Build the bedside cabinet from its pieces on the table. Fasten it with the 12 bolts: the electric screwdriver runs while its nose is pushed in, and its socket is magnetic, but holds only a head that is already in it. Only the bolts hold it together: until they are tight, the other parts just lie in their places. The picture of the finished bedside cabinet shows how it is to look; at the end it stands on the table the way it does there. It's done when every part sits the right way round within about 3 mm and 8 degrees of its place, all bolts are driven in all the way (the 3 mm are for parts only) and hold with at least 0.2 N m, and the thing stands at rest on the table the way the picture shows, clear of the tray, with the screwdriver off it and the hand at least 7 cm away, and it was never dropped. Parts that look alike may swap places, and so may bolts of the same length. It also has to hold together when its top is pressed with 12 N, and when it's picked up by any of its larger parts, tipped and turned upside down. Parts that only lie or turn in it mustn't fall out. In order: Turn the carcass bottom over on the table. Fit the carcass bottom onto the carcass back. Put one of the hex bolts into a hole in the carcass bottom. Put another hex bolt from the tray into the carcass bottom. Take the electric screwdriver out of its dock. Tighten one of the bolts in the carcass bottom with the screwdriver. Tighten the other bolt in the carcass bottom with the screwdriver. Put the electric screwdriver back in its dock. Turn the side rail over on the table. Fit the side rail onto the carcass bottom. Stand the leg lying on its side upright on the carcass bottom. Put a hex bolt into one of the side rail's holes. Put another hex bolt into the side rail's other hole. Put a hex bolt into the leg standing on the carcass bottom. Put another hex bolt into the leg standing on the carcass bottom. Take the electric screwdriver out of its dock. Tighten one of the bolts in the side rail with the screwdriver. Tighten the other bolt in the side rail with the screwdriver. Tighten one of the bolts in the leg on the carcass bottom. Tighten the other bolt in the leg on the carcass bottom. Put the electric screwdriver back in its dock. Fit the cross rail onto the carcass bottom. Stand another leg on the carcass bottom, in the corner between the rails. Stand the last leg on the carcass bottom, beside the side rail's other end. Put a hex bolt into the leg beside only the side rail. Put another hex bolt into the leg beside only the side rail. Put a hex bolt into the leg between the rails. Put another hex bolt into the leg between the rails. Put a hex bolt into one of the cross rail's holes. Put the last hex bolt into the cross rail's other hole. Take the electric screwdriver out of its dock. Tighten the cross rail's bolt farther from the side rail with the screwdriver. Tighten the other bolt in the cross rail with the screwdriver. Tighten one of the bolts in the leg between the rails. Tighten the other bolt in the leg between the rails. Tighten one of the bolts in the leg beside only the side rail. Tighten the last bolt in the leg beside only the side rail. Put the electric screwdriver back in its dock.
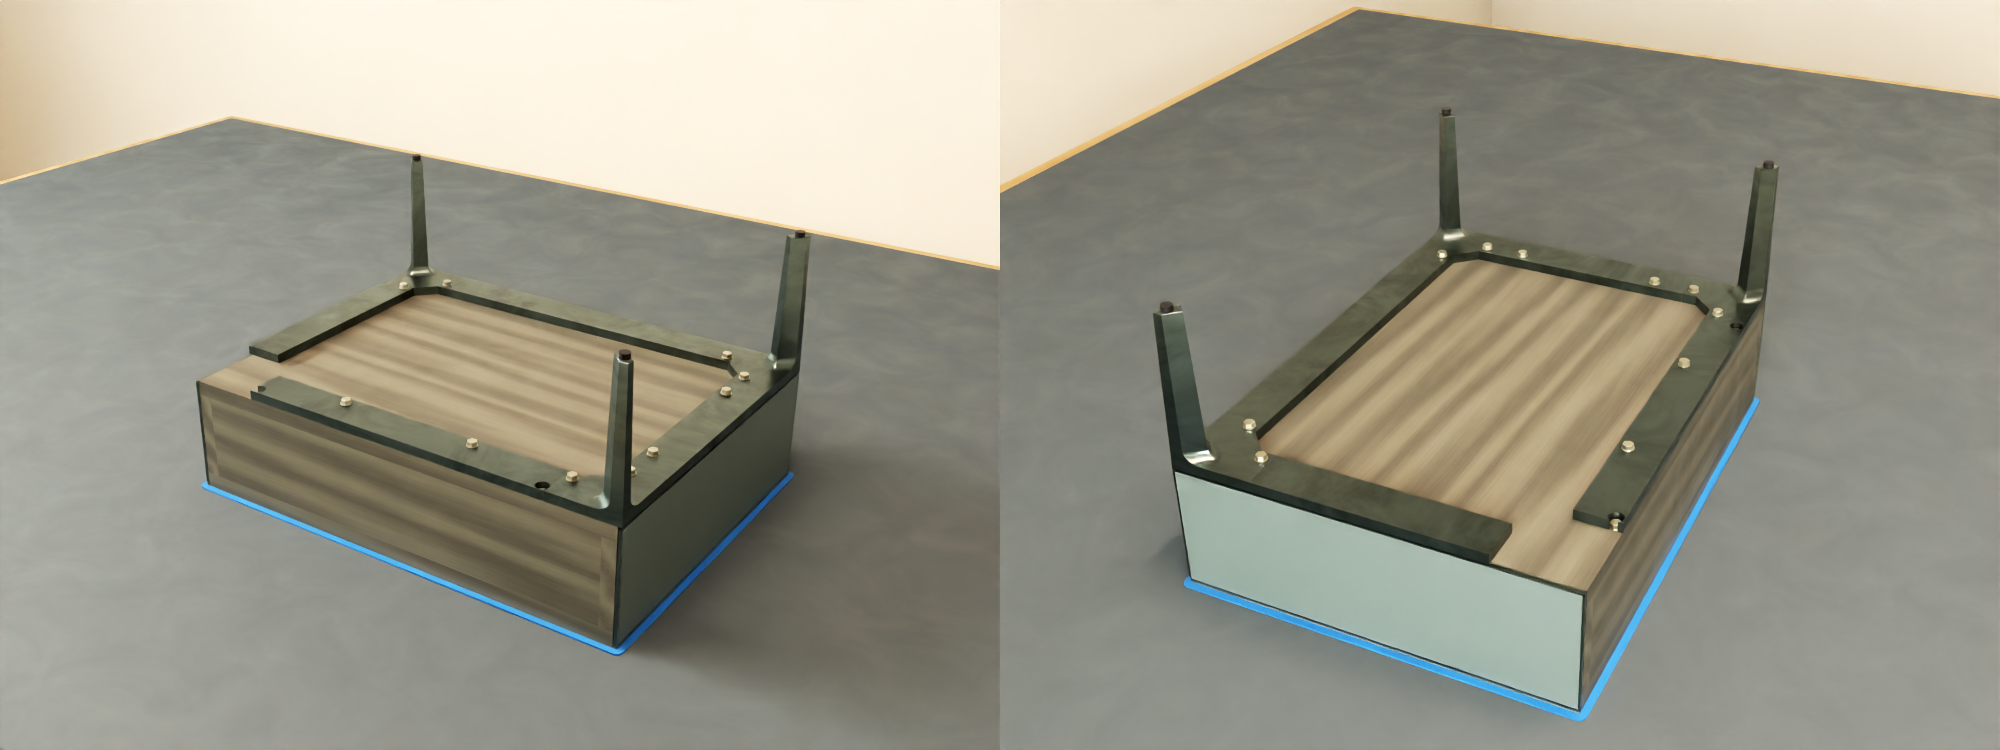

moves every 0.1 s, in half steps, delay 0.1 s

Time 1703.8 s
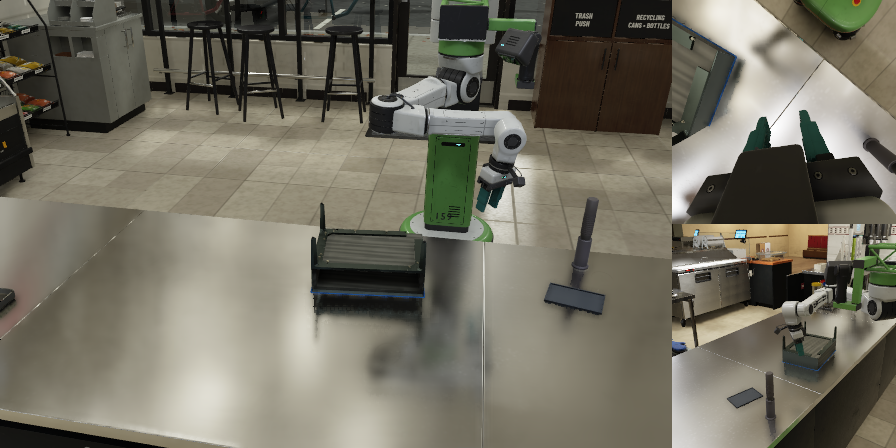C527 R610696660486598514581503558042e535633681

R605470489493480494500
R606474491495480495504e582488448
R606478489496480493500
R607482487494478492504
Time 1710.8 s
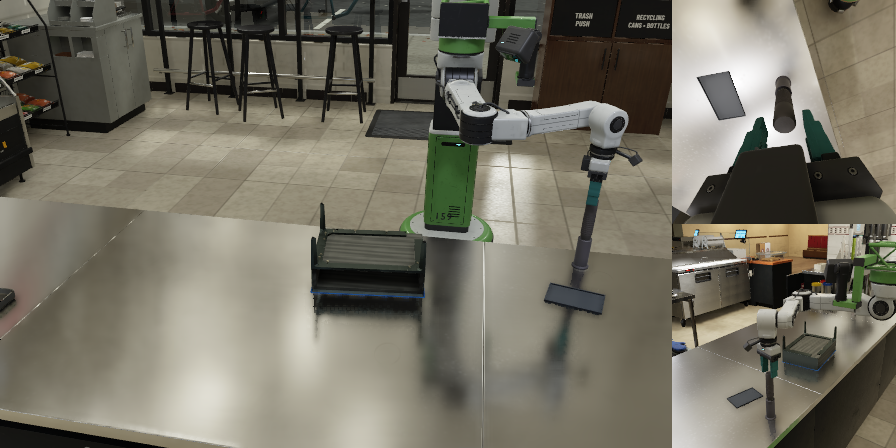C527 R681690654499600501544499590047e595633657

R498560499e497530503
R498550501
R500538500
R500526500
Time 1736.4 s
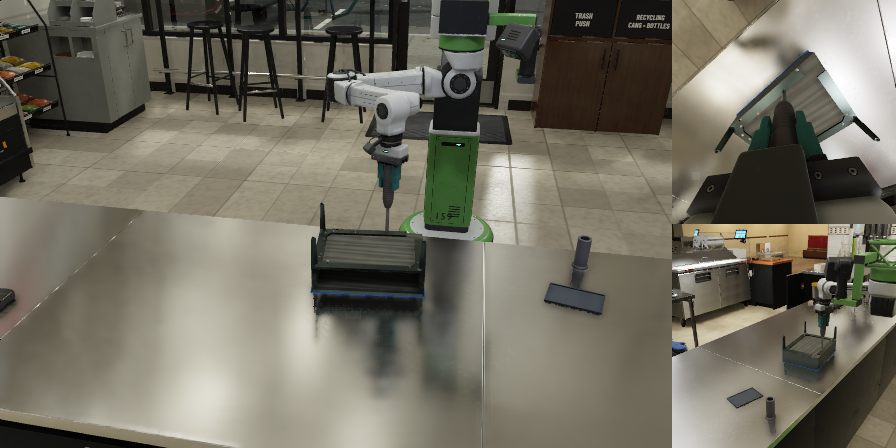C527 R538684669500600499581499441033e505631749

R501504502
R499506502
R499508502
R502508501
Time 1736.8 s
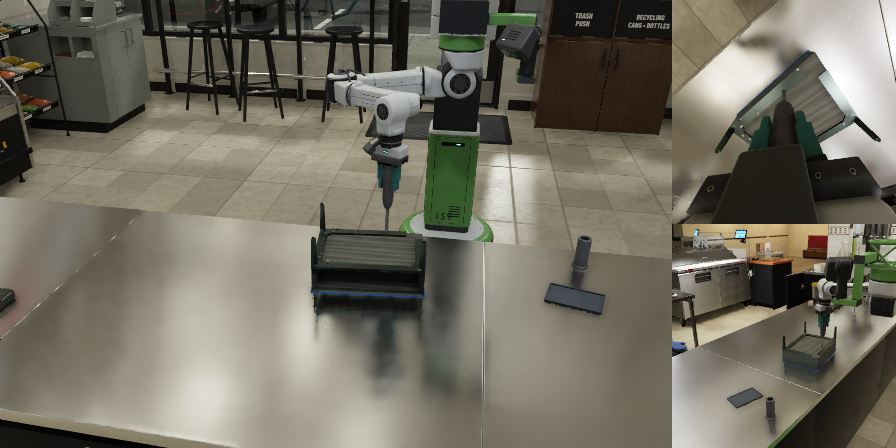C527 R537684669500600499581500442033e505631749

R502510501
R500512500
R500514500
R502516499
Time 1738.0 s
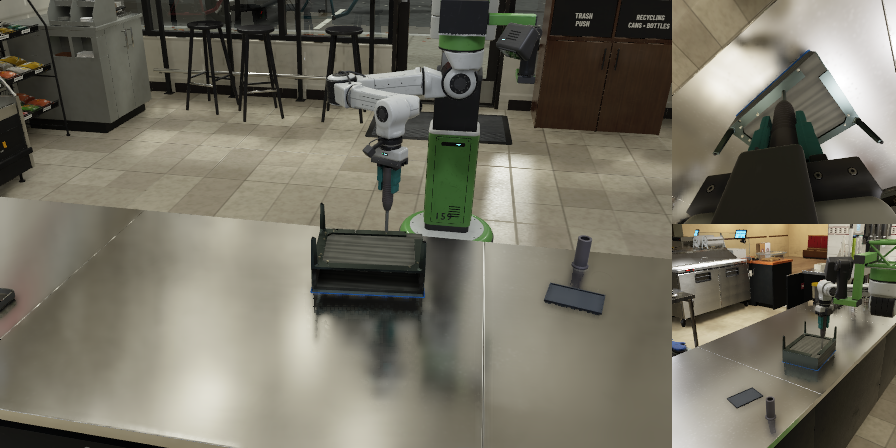C527 R537686669500600499581500442033e505632749

hold
hold
R502512501
hold
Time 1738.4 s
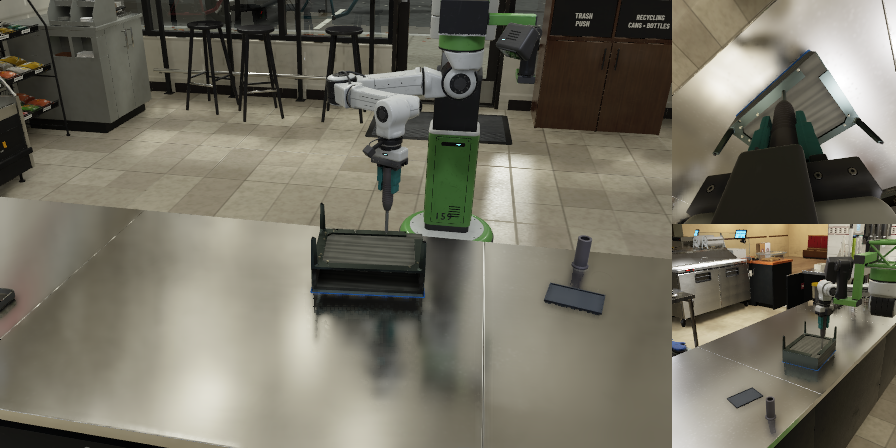C527 R537686669500600499581500442033e505633749

hold
hold
R502512501
hold
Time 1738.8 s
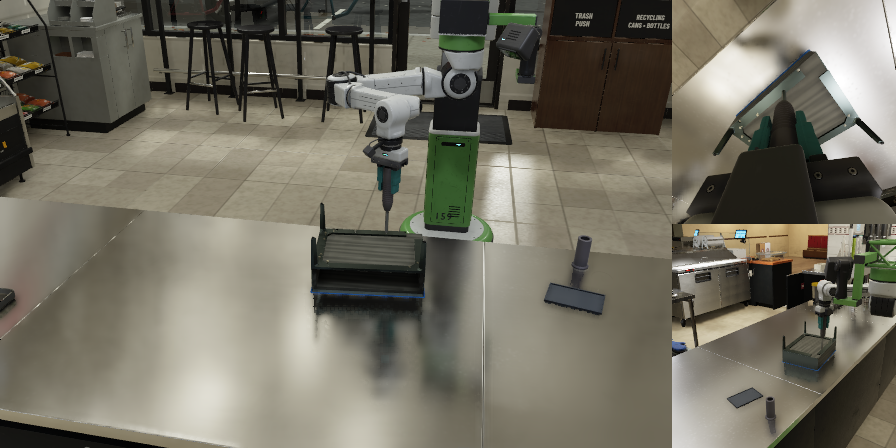C527 R537686669500600499581500442033e505633749

R502512501
hold
R502512501
hold
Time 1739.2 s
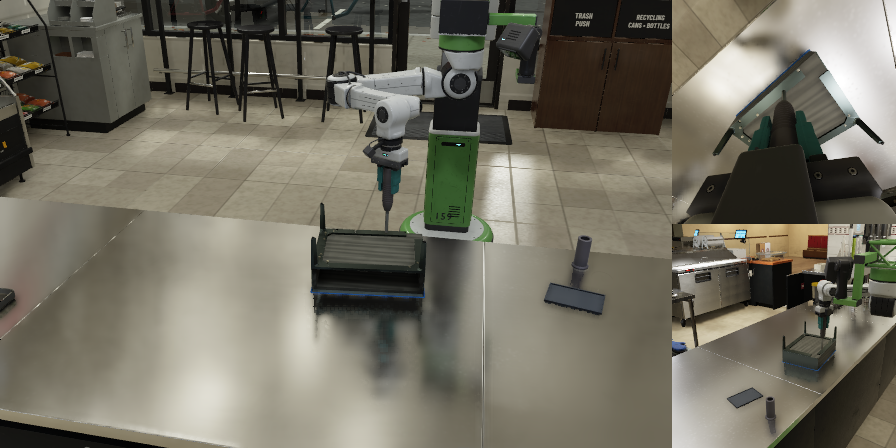C527 R537687669500600499581500442033e505633749

R502512501
hold
R502514501
hold
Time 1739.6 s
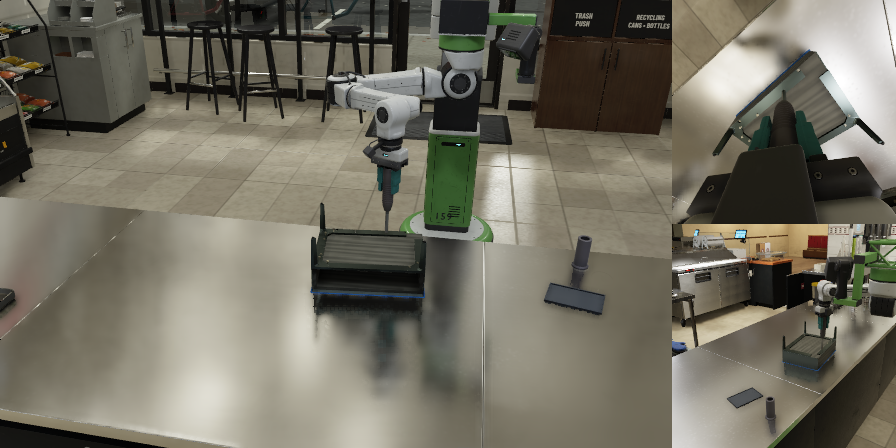C527 R537687669500600499581500442033e505633749

hold
hold
hold
hold
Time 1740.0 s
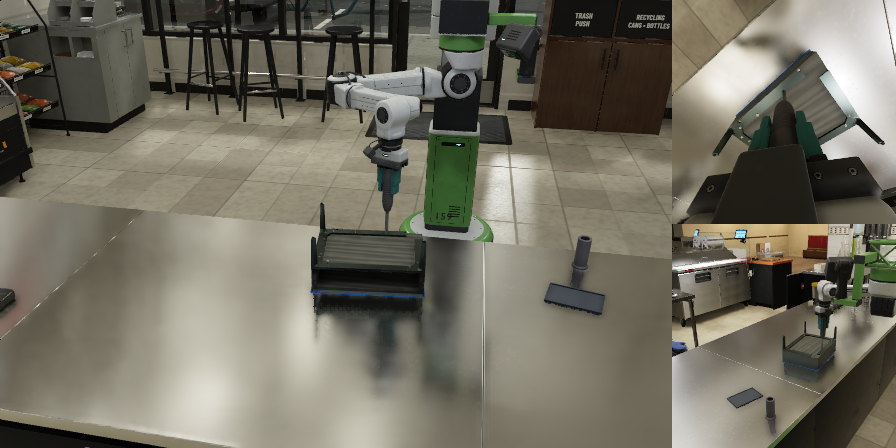C527 R537687669500600499581500442033e505633749

R500514500
hold
hold
hold
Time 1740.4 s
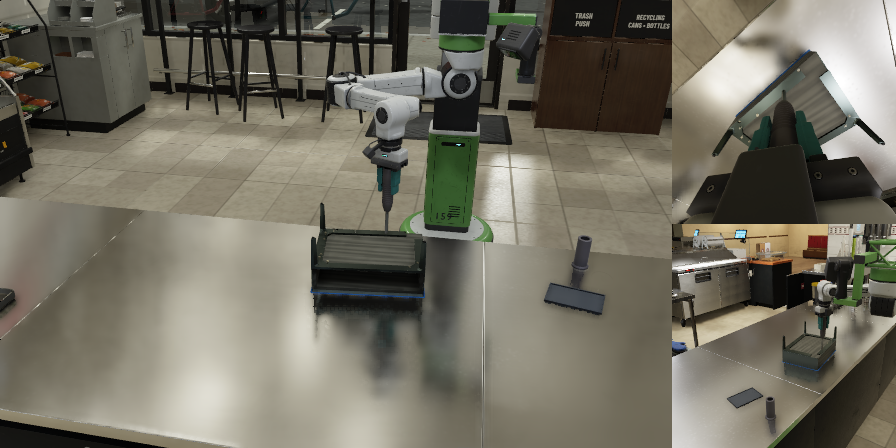C527 R537687669500600500581500442033e505633749

hold
hold
hold
R500510500
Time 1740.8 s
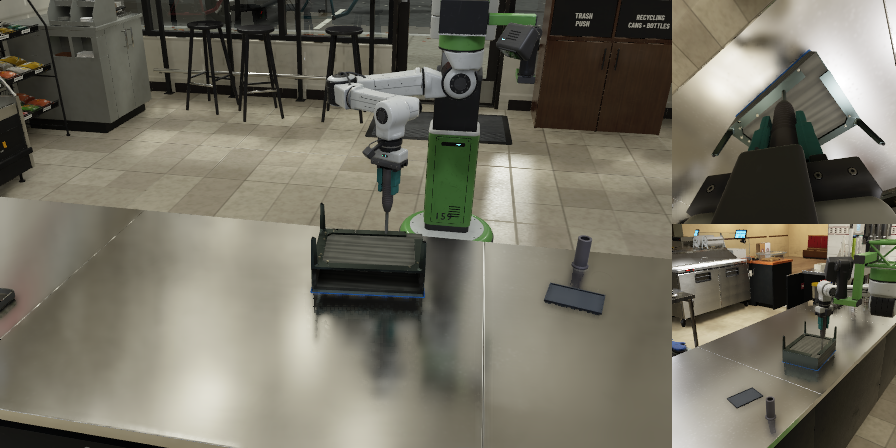C527 R537687669500600500581500442033e505633749

hold
R500512500
hold
hold
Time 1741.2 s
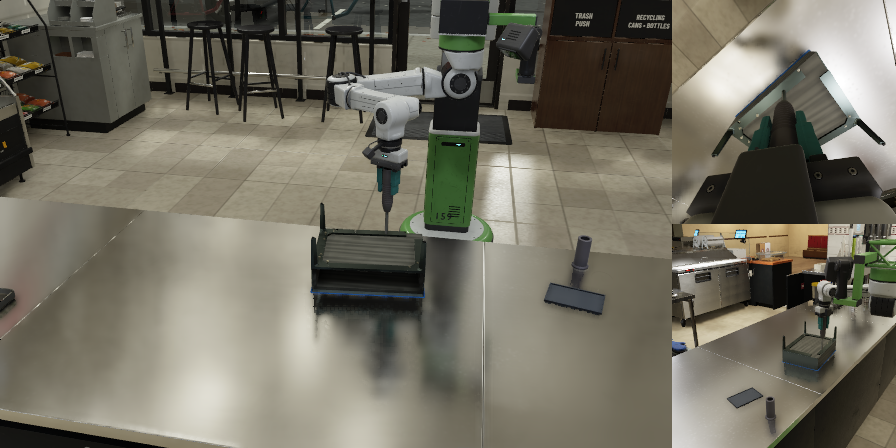C527 R537687669500600500581500442033e505633749

hold
hold
hold
hold
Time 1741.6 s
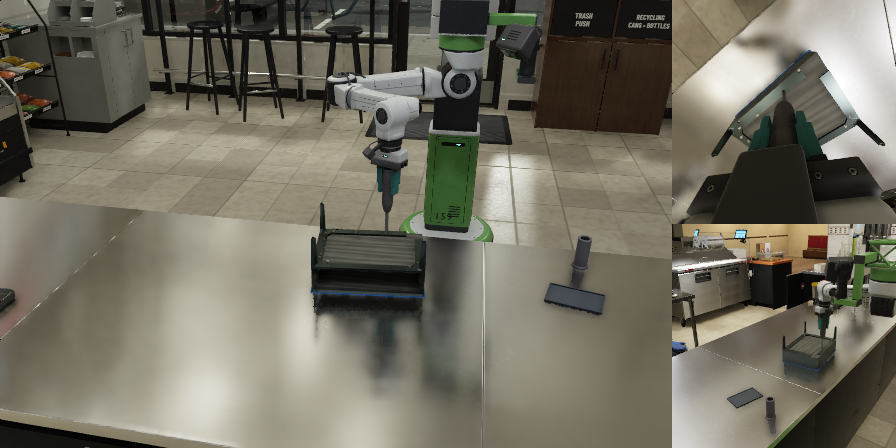C527 R537687669500600500581500442033e505633749

hold
hold
hold
hold
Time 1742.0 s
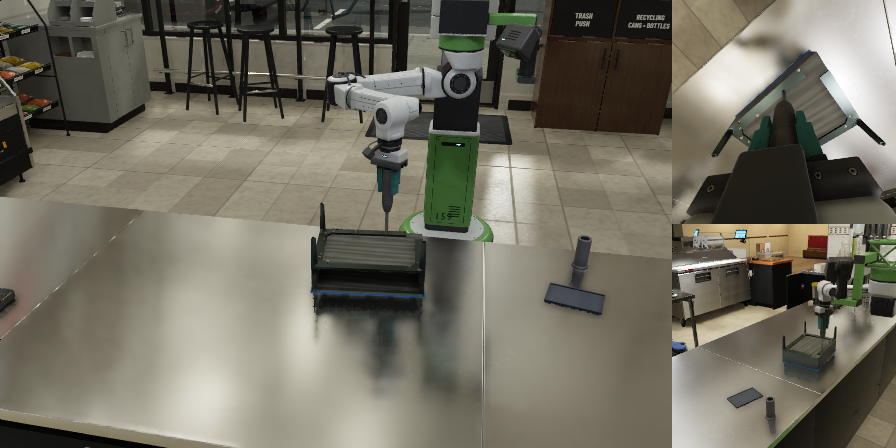C527 R537687669500600500581500442033e505633749

hold
hold
hold
hold
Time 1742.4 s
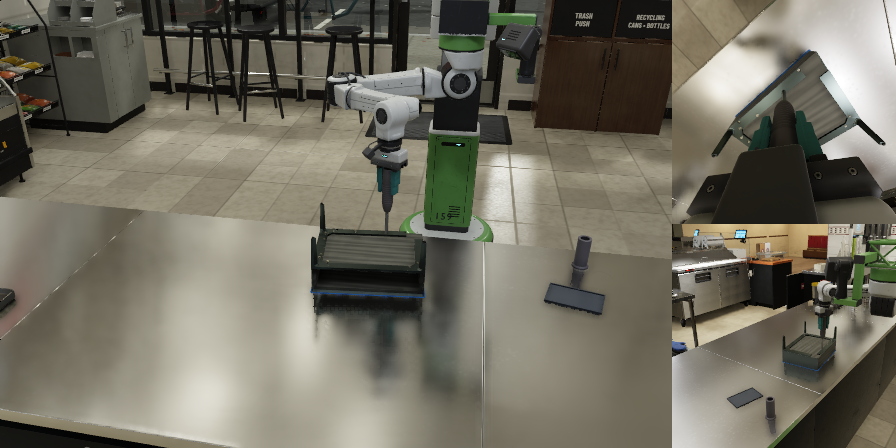C527 R537687669500600500581500442033e505633749

hold
hold
hold
hold
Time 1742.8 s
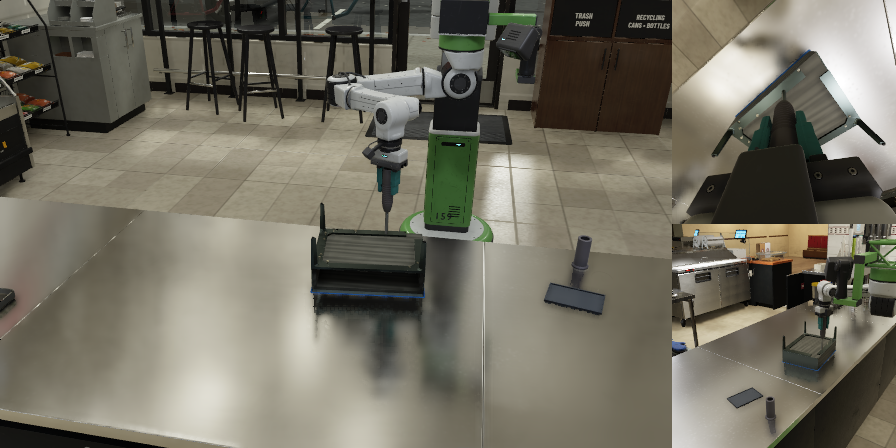C527 R537687669500600500581500442033e505633749

hold
hold
hold
hold
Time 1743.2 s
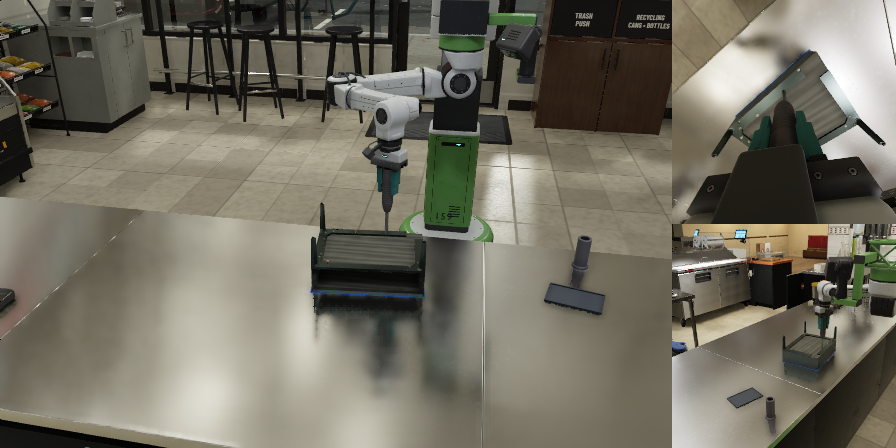C527 R537687669500600500581500442033e505633749

hold
hold
hold
hold
hold
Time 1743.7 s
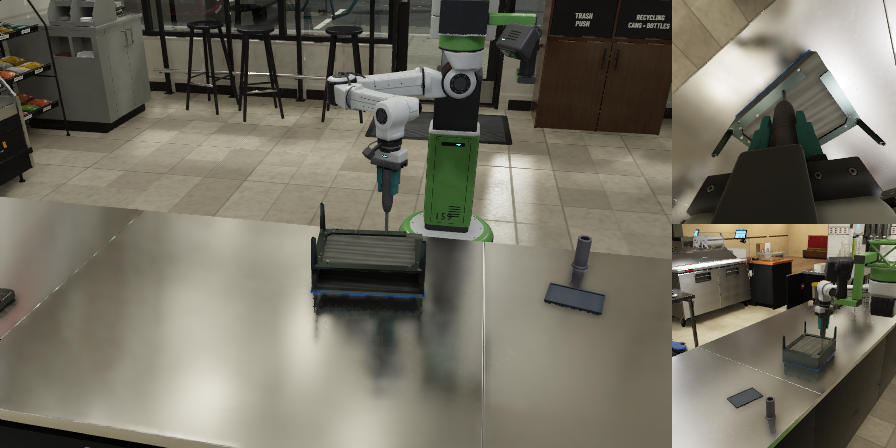C527 R537687669500600500581500442033e505633749

hold
hold
hold
hold
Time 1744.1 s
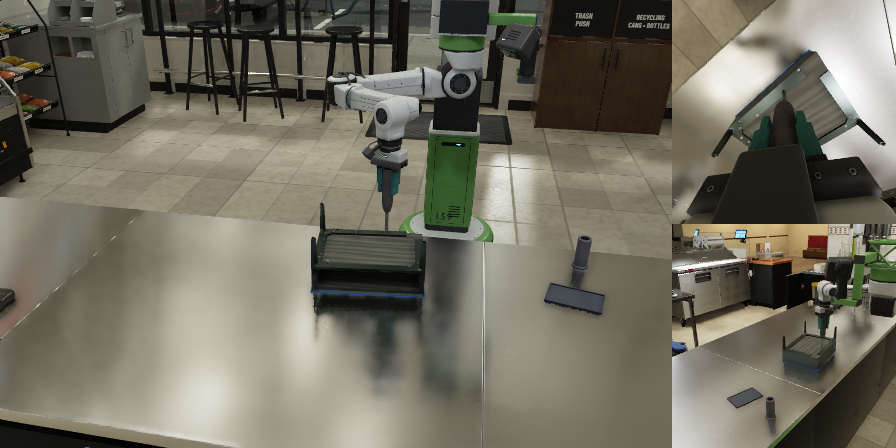C527 R537687669500600500581500442033e505633749

hold
hold
hold
hold
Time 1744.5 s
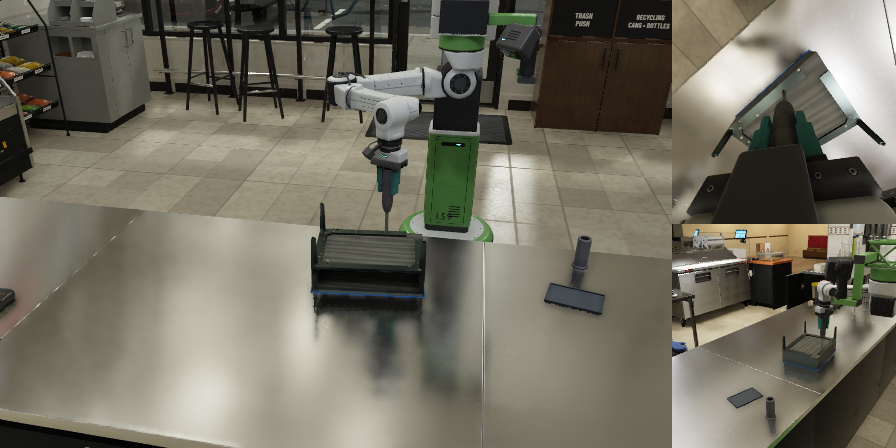C527 R537687669500600500581500442033e505633749

hold
hold
hold
hold
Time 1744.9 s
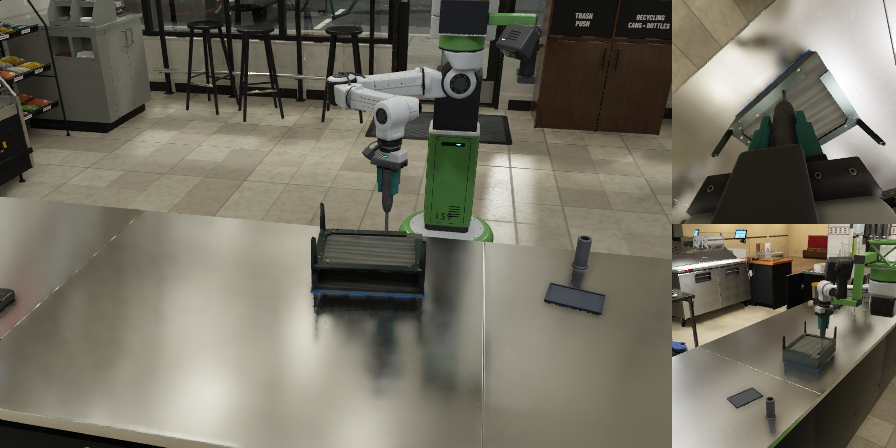C527 R537687669500600500581500442033e505633749

hold
hold
hold
hold
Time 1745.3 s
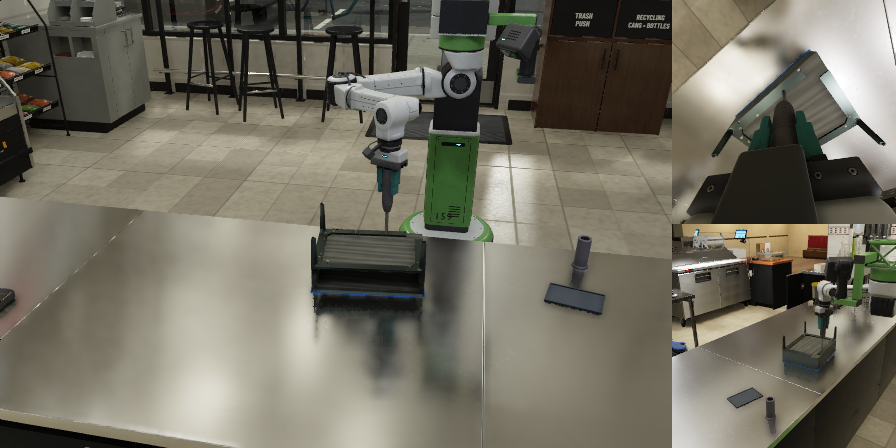C527 R537687669500600500581500442033e505633749

hold
R500504500
R500486500
R491468502500504500500
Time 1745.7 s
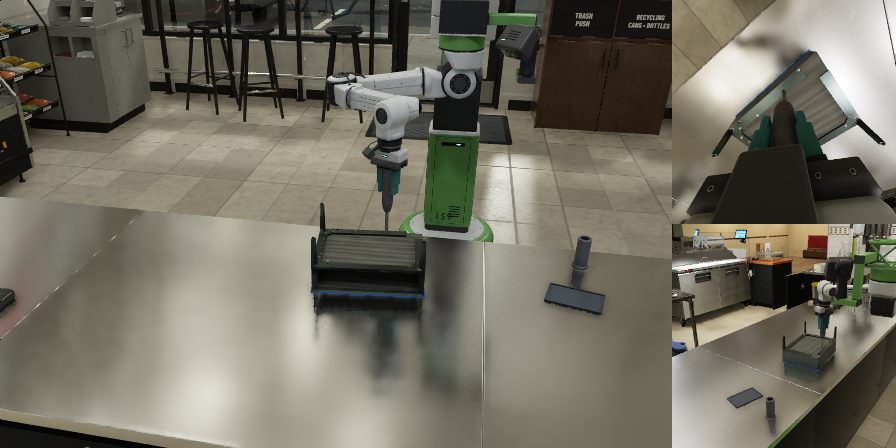C527 R537687669500600500581500442033e505633749

R469460506500514500500e498470516
R444458510500524500500
R421464508500532500500
R415474506500534500500
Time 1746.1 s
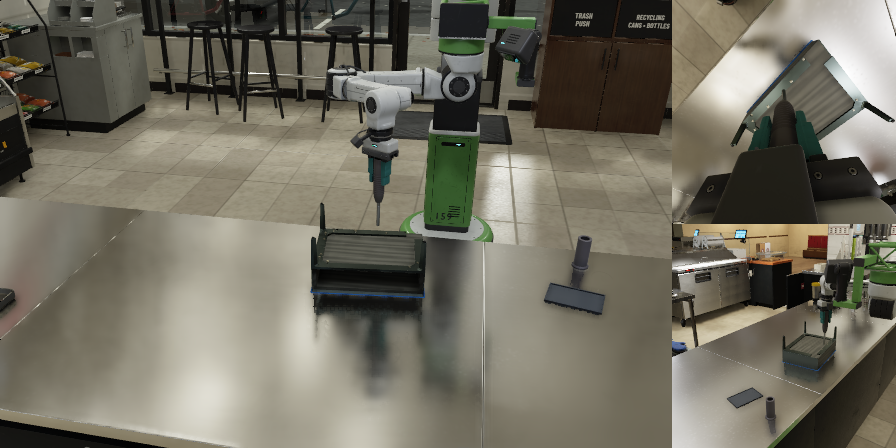C527 R528679670500600499573499432033e505628752

R432484507500530500500e501486519
R455488506499522502500
R472492505499512502500
R485496502500506500500
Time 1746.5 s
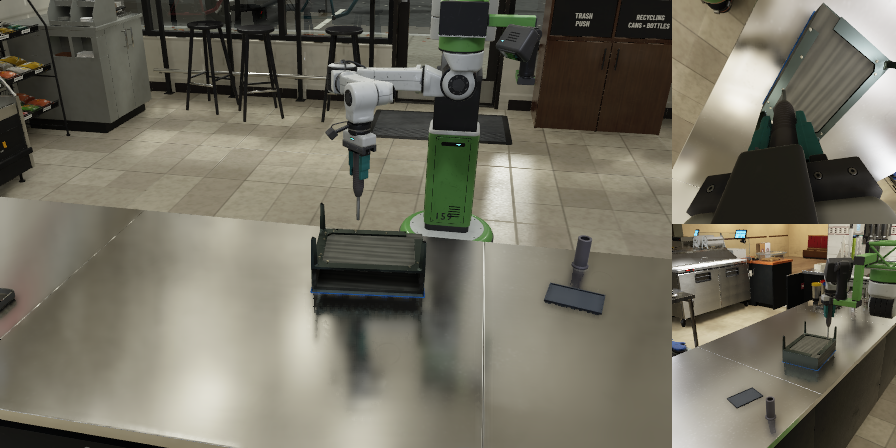C527 R515676671500600499558499419033e505625757

hold
hold
hold
hold
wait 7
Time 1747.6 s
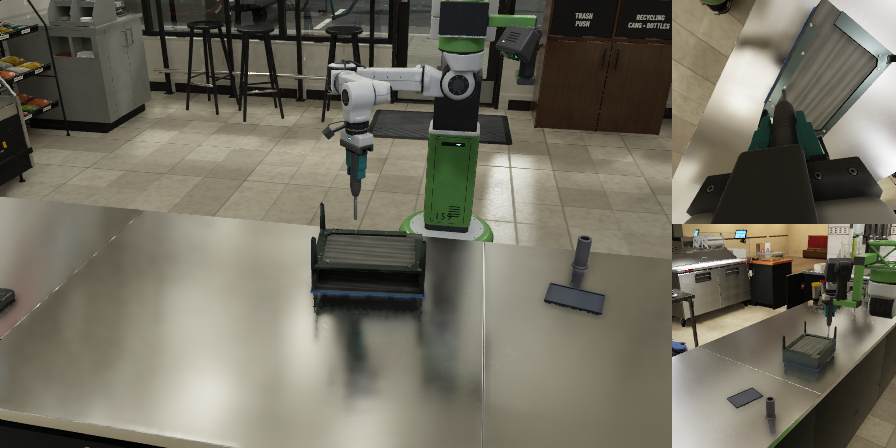C527 R514676672500600499557499418033e505626757

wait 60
R502506501
R502518499
R503526497
R503524497499500502500
R502520499
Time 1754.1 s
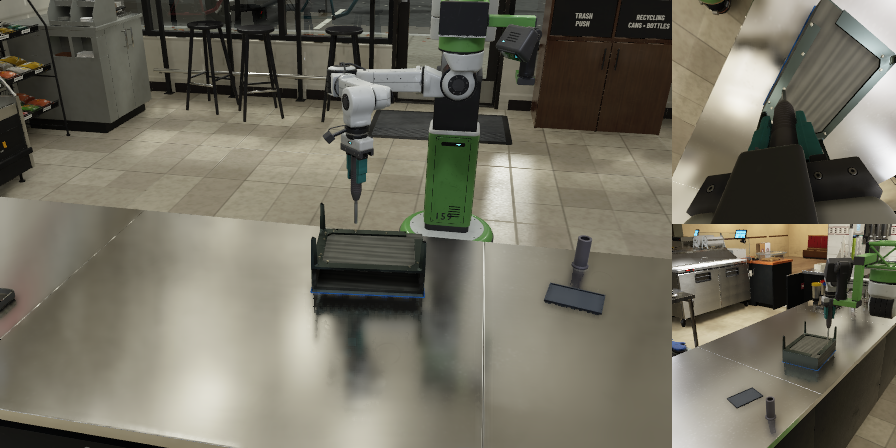C527 R514679671500600499557499418033e505628757

R501512498
R500504500
R500500500
hold
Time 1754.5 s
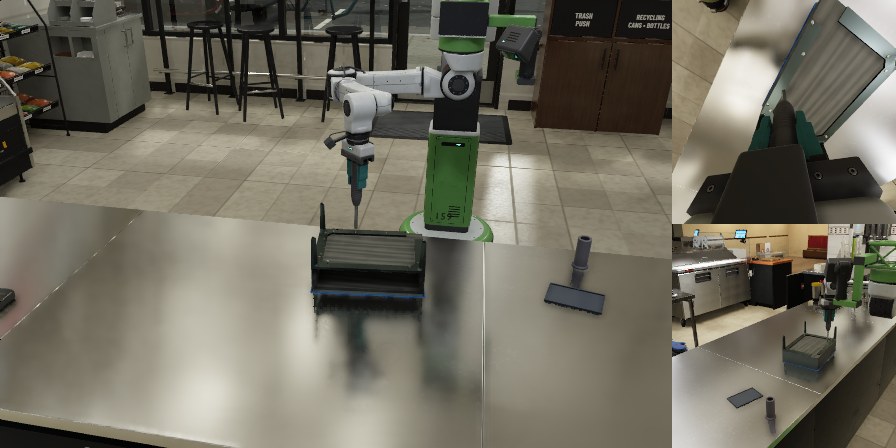C527 R515683671500600499557500418033e505630756

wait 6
R499498502
hold
hold
hold
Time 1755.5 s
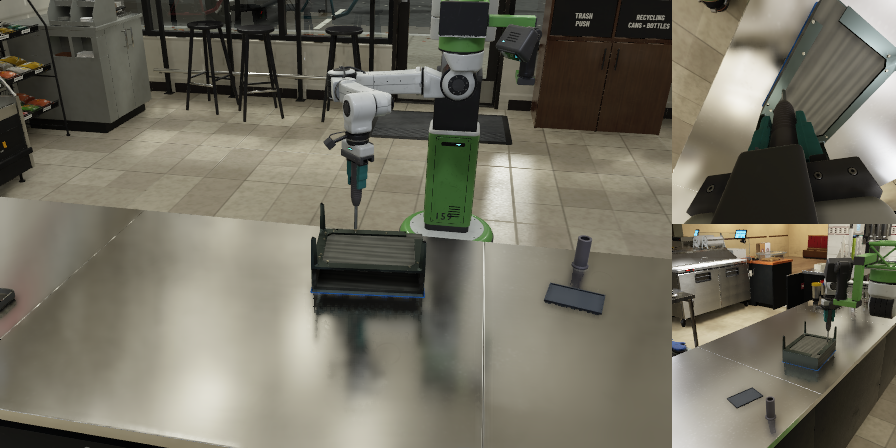C527 R514683671500600499557500418033e505630757

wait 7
R499500502
hold
R500502500
R500502500
R500504500
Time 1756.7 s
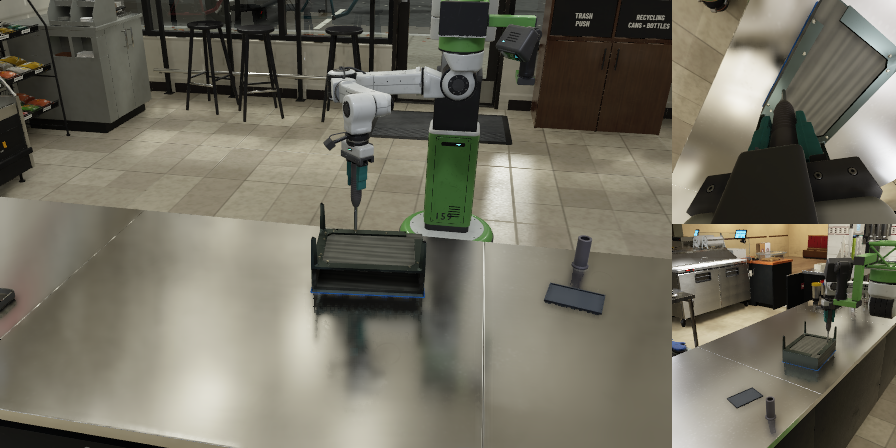C527 R514684671499600499557500418033e505631757

R499504502
R498504501
R498506501
R500506500
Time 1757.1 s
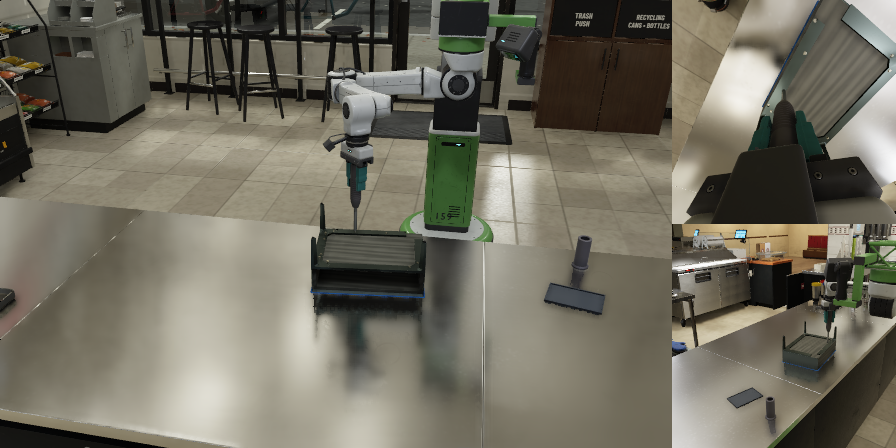C527 R514685671500600499557500418033e505631757

R500506500
R499508502
R499510502
R500512500
